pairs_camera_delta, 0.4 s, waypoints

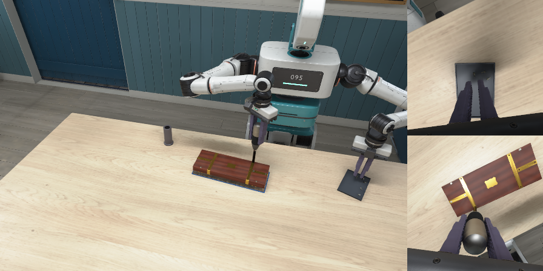R 215 11 1207, 1 78 63, -60 -50 63, 37. L 648 159 1240, 0 78 62, 87 31 -38, 13. Base. Camera 938, 0 -78 -62

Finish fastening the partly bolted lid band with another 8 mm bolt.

R: position x=+0 y=-27 z=-22 rotation rx=-0.1 ry=+0.0 rz=+0.0 grip=-37 | L: position x=+4 y=+18 z=+20 rotation rx=+0.1 ry=-0.7 rz=-1.1 grip=-4 | base forward=+0 left=+0 turn_left=+0.0
